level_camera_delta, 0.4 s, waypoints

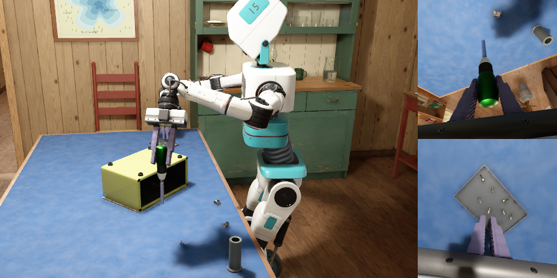R -240 793 2326, 0 100 5, -100 0 3, 9. L -146 507 1251, -10 85 -52, 99 1 -17, 37. Base. Camera 829, 0 33 95, 100 -1 0

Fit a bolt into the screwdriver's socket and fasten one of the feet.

R499523492500500500501 L500499500500500500463 B500500500
